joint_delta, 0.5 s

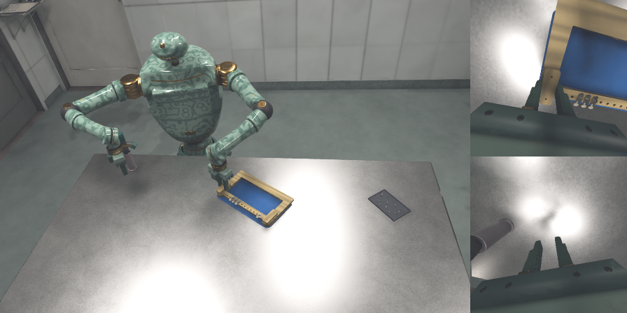R joints 98 66 -92 120 -127 104 -88, 440 -298 111, 0 1 -100, 94 35 0, 26. L joints 93 32 -95 87 -126 96 -18, 553 161 43, 0 1 -100, 71 70 1, 26. Torso joints 238. Base. Camera 1756 280 1282, -75 -3 -66, 6 99 -11

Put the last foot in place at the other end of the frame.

L495501499499498495501490
